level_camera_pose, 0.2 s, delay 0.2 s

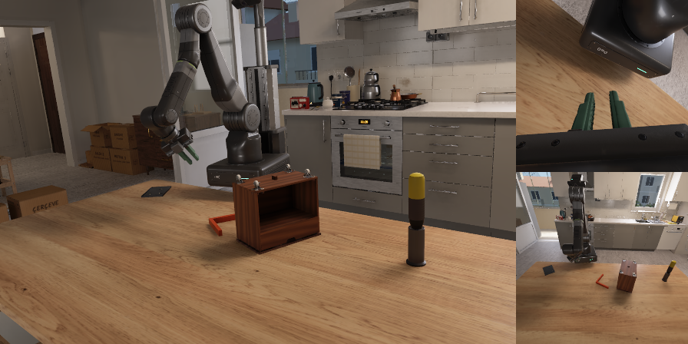R -268 310 1601, 45 78 43, 88 -46 -10, 20. Base. Camera 503, -2 23 97, 100 7 0
R433577650545578543588454490020 B500500500

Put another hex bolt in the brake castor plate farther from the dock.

R419582663556571542582459461020
